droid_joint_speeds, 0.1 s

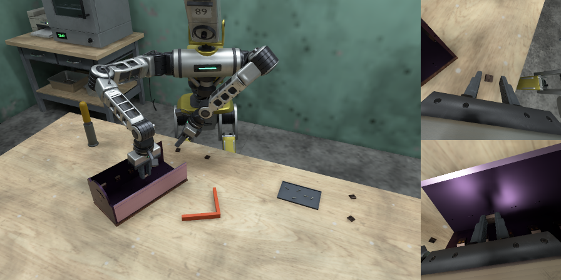R joints 101 41 -118 86 -80 79 -1, 481 -257 57, -10 -9 -99, 67 -74 0, 18. L joints 114 -4 -130 113 -73 9 -6, 272 -133 54, -14 -56 -82, -97 24 0, 39. Torso joints 326. Base. Camera 1364 -76 824, -82 6 -58, 7 100 1

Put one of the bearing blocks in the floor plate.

[-0.03, -0.01, -0.01, -0.01, -0.01, -0.03, 0.00, 1.00, -0.01, -0.07, -0.07, -0.03, -0.03, -0.08, 0.04, 0.64, 0.000, 0.000, 0.000, 0.00]
